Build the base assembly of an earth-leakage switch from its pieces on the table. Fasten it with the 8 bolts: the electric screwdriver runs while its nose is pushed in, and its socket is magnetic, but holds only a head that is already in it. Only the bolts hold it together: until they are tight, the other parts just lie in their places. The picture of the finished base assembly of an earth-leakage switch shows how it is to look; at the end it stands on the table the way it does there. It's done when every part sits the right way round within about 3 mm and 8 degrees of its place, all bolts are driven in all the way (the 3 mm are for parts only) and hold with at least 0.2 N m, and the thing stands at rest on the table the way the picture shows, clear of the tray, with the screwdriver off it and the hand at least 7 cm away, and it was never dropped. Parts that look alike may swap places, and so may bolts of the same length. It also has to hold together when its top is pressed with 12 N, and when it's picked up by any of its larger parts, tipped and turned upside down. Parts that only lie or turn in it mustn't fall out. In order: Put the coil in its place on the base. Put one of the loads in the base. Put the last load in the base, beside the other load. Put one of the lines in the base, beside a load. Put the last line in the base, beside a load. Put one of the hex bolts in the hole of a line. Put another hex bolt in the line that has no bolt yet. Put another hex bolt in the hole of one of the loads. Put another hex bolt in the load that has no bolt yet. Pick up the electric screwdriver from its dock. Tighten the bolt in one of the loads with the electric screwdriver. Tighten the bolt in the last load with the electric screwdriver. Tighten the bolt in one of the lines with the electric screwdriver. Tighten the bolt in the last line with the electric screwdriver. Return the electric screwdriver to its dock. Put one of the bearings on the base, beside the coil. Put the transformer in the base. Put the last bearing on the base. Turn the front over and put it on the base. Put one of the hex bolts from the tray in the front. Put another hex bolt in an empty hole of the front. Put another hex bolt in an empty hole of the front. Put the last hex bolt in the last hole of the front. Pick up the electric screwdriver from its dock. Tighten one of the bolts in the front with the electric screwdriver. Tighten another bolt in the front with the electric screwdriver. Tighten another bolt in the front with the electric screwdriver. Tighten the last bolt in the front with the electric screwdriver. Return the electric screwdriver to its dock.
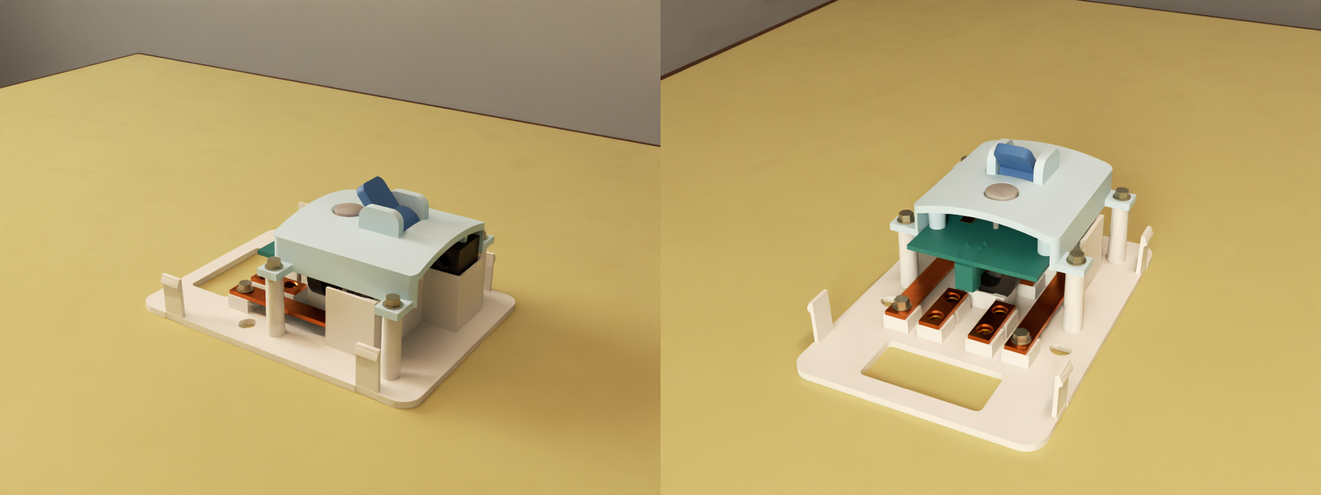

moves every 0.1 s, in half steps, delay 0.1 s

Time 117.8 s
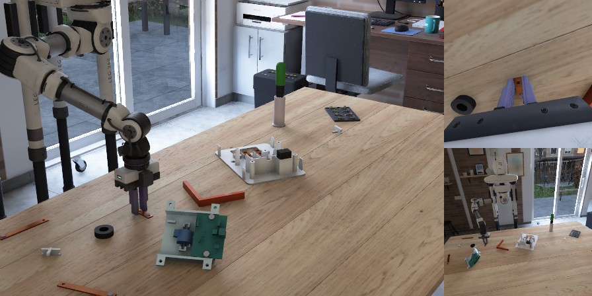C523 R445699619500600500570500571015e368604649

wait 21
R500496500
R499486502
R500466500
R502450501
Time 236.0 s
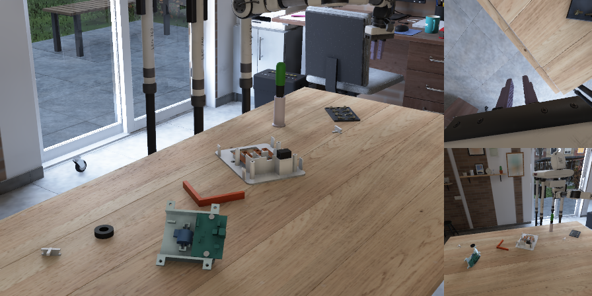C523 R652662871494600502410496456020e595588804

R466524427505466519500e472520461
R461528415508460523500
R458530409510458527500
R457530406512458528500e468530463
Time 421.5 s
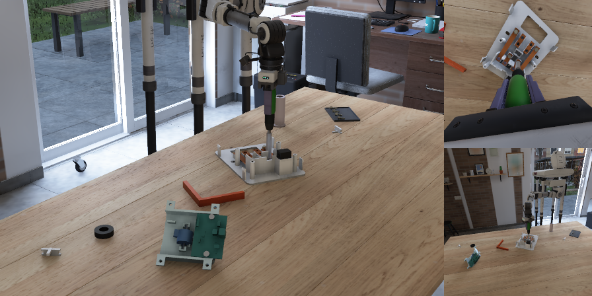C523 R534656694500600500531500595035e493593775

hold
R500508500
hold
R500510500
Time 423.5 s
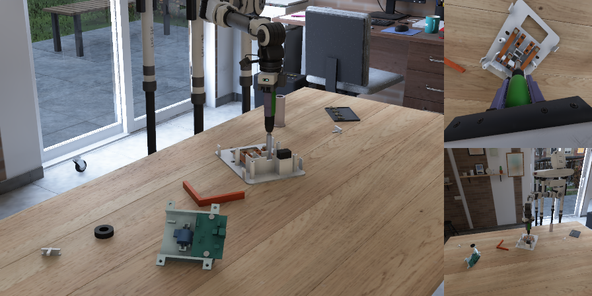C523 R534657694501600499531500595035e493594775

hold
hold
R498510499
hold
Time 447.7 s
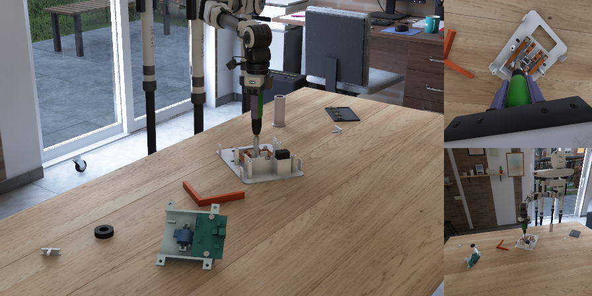C523 R524658690500600499531500595034e492595775

R500492500
R500486500
R500476500e502482501
R500460500
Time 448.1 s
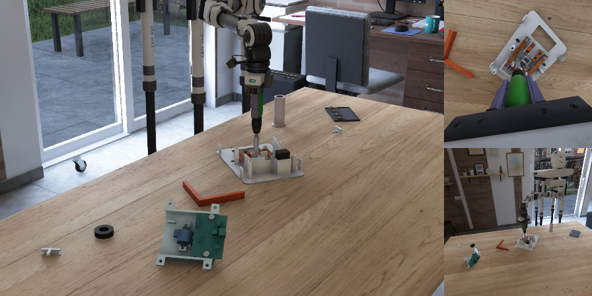C523 R524656690500600500531500595034e492594775

R499452502
R496444502
R492440507
R481450521
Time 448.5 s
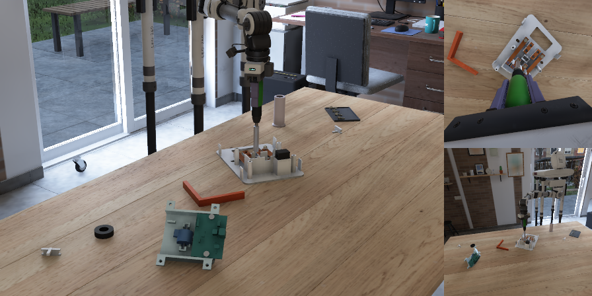C523 R524645691500600499531501595034e491587776

R468466535e450472527
R452482548
R445494556
R450506552e436492544
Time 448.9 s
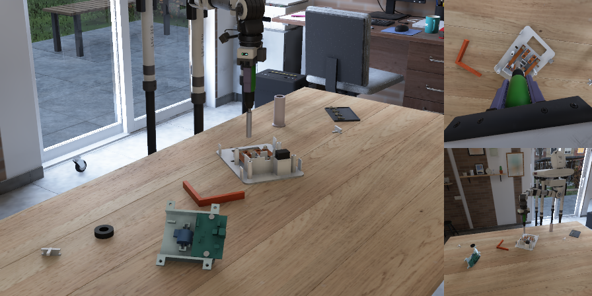C523 R516639699500600499531501595034e477583784

R460512542
R471520530
R483526518
R490532510
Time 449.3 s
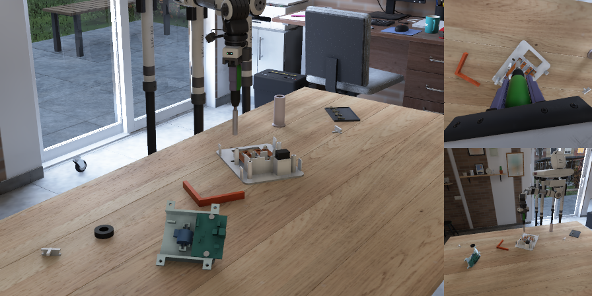C523 R508642706500600499531501595034e470583789

R494532506
R496526502
R497518501
R500508500
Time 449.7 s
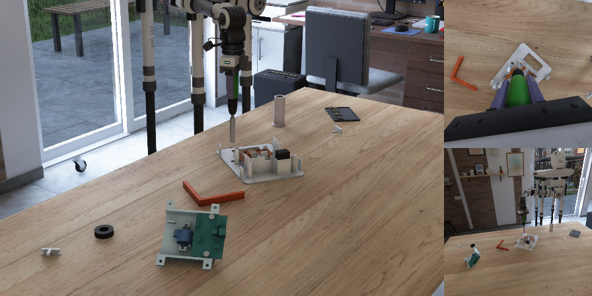C523 R507649708500600500531500595034e468587790

R500502500
hold
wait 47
R502498501
R504500500
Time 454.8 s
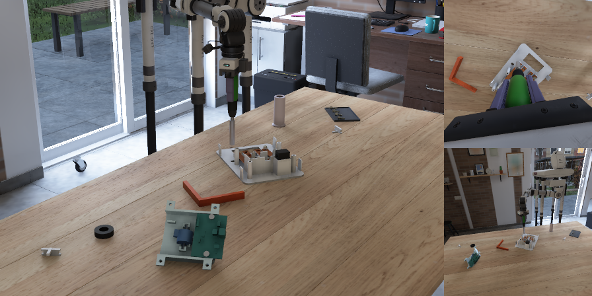C523 R507650708500600499531500595034e468587790

R508500498e507494495
R509502496
R509500496
R508502498
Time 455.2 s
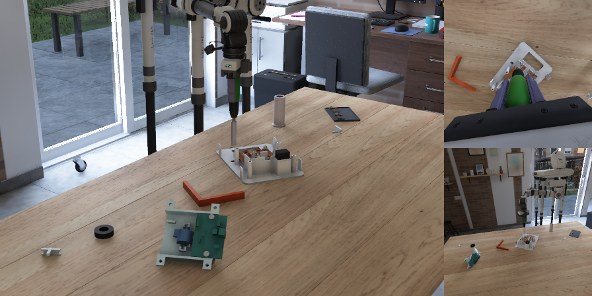C523 R508651707500600500531500595034e469587789

R510502499
R511502497
R509502496
R505506499
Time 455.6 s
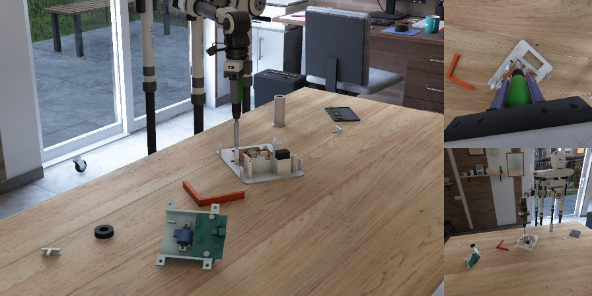C523 R510651707500600499531500595034e470588788

R503508499
R503508499
R500506500
R500504500
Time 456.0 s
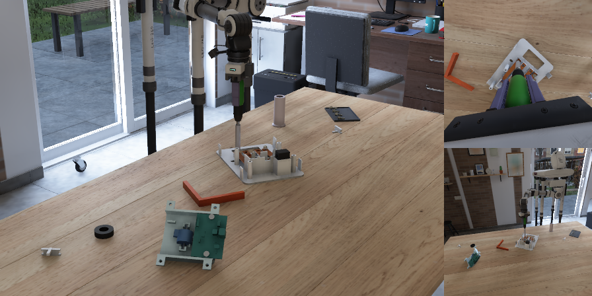C523 R511653706500600499531500595034e471589788

R499504502500496500500
R500502500500482500500
R500502500500470500500
R500502500500464500500e500500500
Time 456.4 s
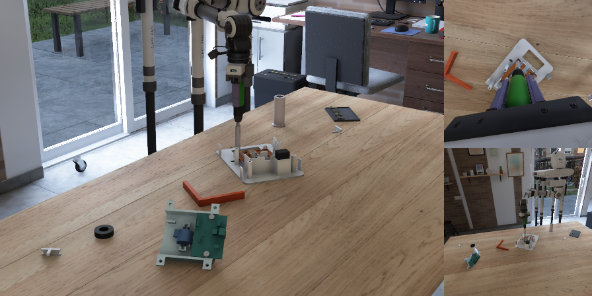C523 R511654707500600500522500597034e471590788

R500502500500462500500
R500504500500462500500
R500504500500462500500
R500504500500462500500
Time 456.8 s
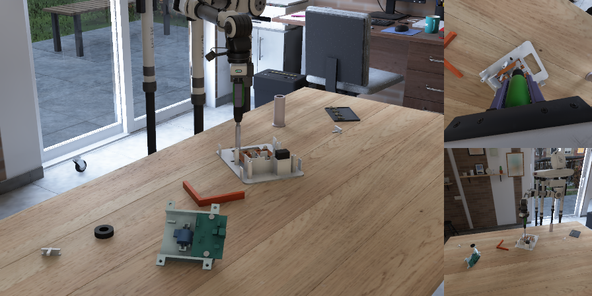C523 R511654707500600500498500600034e471590787

R500502500500464500500e500500500
R501504498500464500500
R501504498500462500500
R500504500500462500500
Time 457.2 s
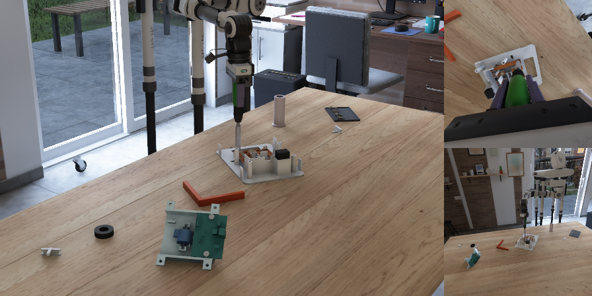C523 R511654707500600500471500596034e471590787

R500504500500464500500
R500504500500464500500e498500499
R502504501500462500500
R502504501500462500500
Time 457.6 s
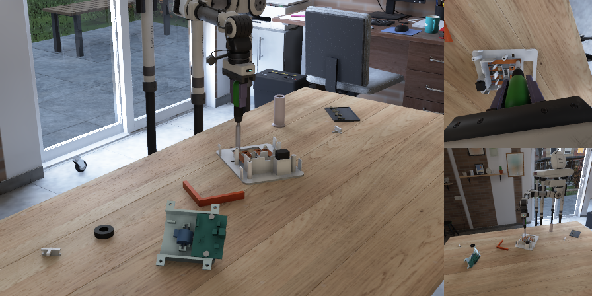C523 R511654707500600500443500582034e470591787

R500504500500472500500
R500502500500500500500
R500504500501526498500e502496501
R500504500501536498500
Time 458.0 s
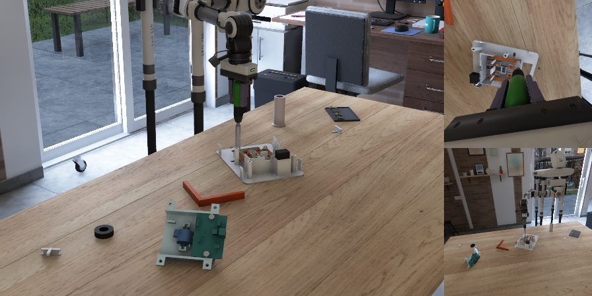C523 R511654707500600500435500576034e470591787

R502502501500538500500
R502502501500538500500
R500504500500538500500
R500504500501540498500
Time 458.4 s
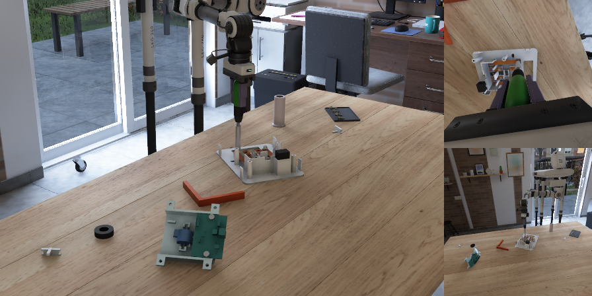C523 R511654707500600500454500589034e471591787

R500504500500540500500e499496502
R500504500500538500500
R500504500500538500500
R500504500498538499500
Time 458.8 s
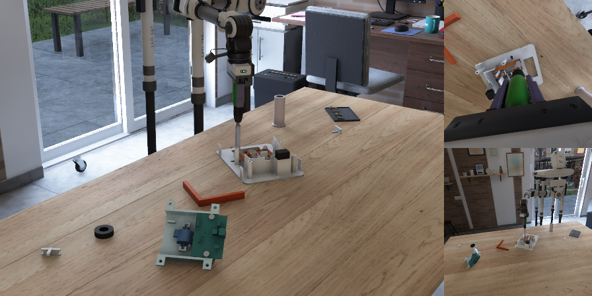C523 R511654707500600500484500599034e471590787

R500504500498538499500e499496502
R500504500498540499500
R501504498500540500500
R501504498500538500500
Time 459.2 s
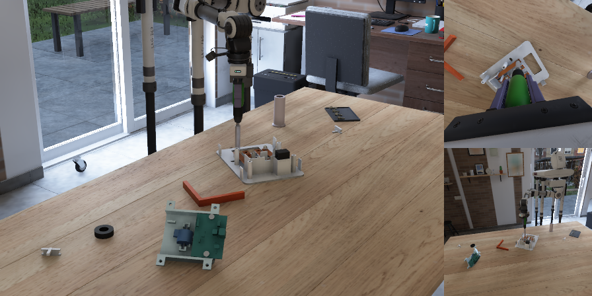C523 R511654707500600500509500600034e471589788

R501506498498534499500
R500506500498520499500
hold
R500508500
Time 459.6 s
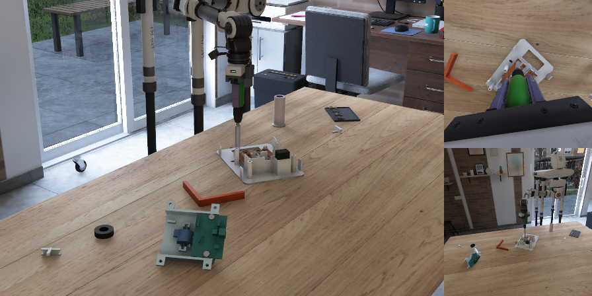C523 R511654707500600500531500595034e471590787

R501512498
hold
hold
R497508498
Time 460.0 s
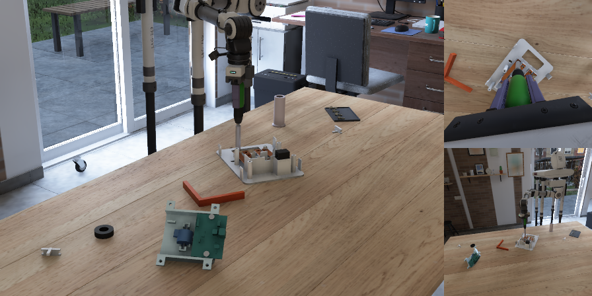C523 R511655707501600500531499595034e471590787

hold
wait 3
R497506498
R497502498
R497498498
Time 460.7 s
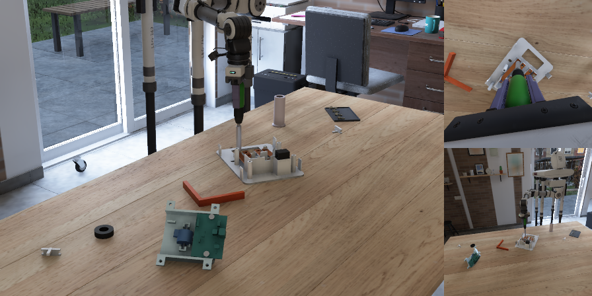C523 R511655707502600500531499595034e471590787

R497496498
hold
R497502498
R498508499
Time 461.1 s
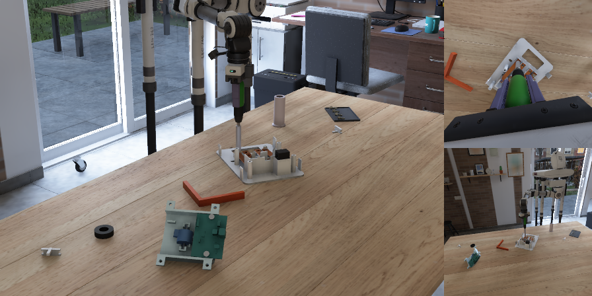C523 R511654707501600500531500595034e471590788

R498512499
R499514497
hold
R498510499
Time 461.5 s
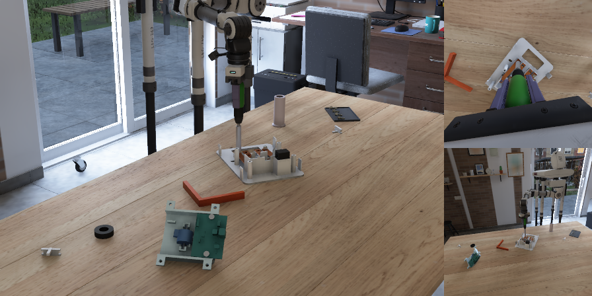C523 R511655707501600500531499595034e471591787

R497508501
hold
R497510501
hold
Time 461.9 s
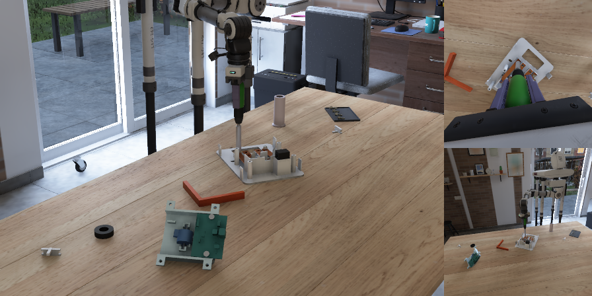C523 R511655707501600500531500595034e470591788

R496510500
hold
R497510498
R498510496
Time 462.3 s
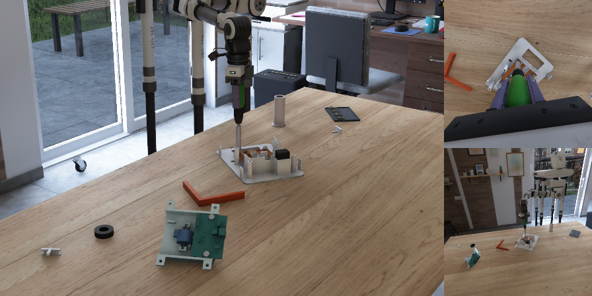C523 R511655707502600500531500595034e470591788

hold
R498510499
hold
hold
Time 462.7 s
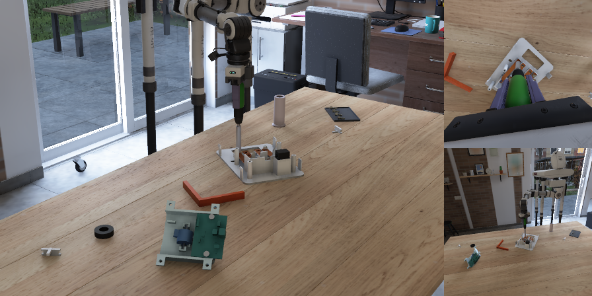C523 R511655707501600500531500595034e470591787

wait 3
R497508498
R497502498
R498494499
R498486499
R496482500
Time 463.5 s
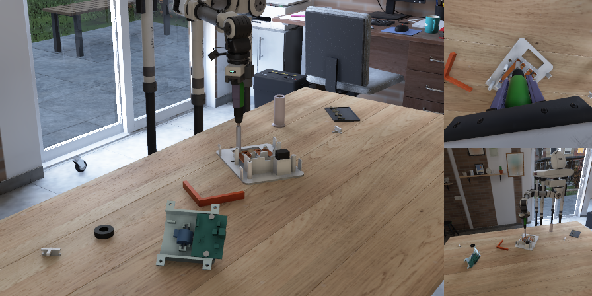C523 R511654707501600500531499595034e470590787

R489478503
R480482507
R480488507
R485492505
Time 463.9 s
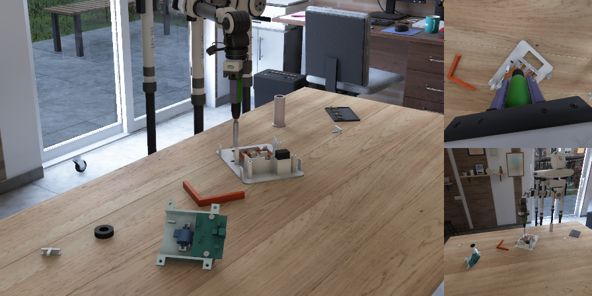C523 R508650707500600500531500595034e468588789

hold
hold
R500498500
hold
hold
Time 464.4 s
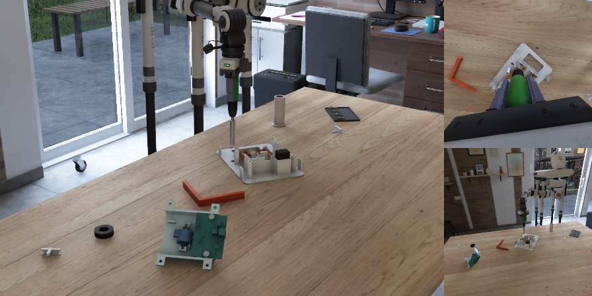C523 R507650708500600500531500595034e468588790

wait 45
R502498501
R509500501e505494499
R519500499
R528500500
R532500500
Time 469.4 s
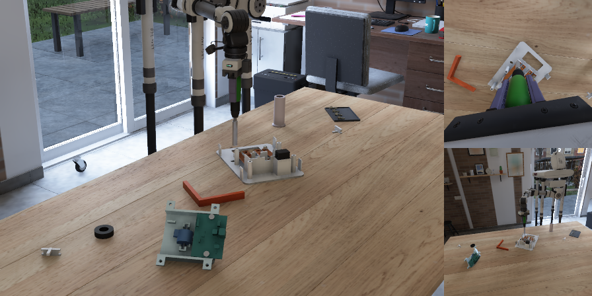C523 R510650708500600500531500595034e470588789

R531504502
R527506502
R516510500
R507514500
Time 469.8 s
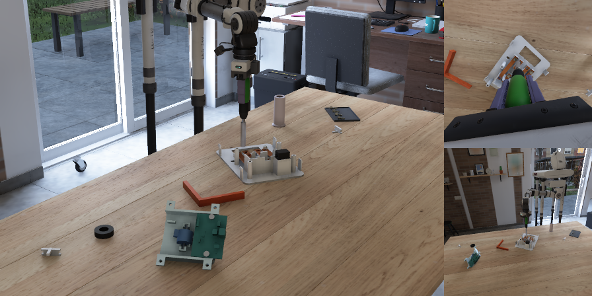C523 R516652708500600500531500595034e472589787

R502514501
R500512500
R497506498
R494500499
